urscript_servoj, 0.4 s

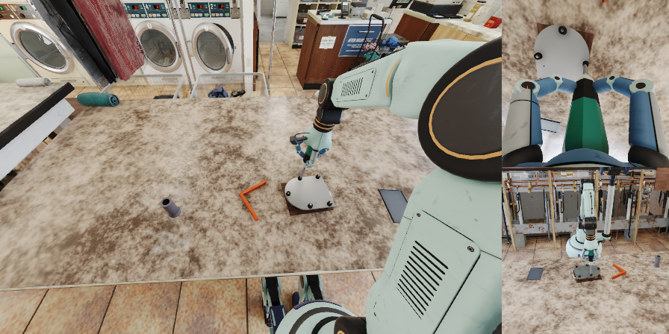R joints 4 13 98 3 59 10, 457 -24 165, -2 4 -100, 96 -27 -3, 29, tips 0 -23 132, 19 10 132, -20 12 131. Torso joints 155. Base. Camera 57 207 639, 62 -3 -78, -4 -100 0
servoj([0.0736, 0.2221, 1.7133, 0.0579, 1.0298, 0.1678])
rq_move(204)
set_thumb([0.000, -0.023, 0.132])
set_index([0.019, 0.010, 0.132])
set_middle([-0.020, 0.012, 0.131])
set_torso([0.155])
set_base([0.000, 0.000, 0.0000])

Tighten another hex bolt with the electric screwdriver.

servoj([0.0747, 0.2254, 1.7175, 0.0609, 1.0221, 0.1647])
rq_move(230)
set_thumb([0.000, -0.005, 0.120])
set_index([-0.007, -0.004, 0.111])
set_middle([0.004, -0.002, 0.112])
